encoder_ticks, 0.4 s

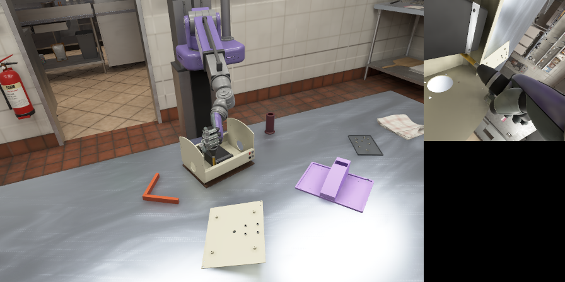R joints 11 73 131 -79 -30 -5, 756 -274 161, 17 -96 -23, 94 23 -26, 0, tips 37 65 102, 19 31 75, 5 29 74, -8 26 68, -21 28 64. Torso joints 692. Base. Camera 1576 -480 711, -81 26 -53, 34 94 -6
2173,2877,131,1149,1707,1991,0,37,65,102,19,31,75,5,29,74,-8,26,68,-21,28,64,692,0,0,2048

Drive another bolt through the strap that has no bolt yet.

2171,2875,132,1140,1705,2000,0,34,73,96,20,31,52,5,28,73,-8,27,56,-17,30,59,692,0,0,2048
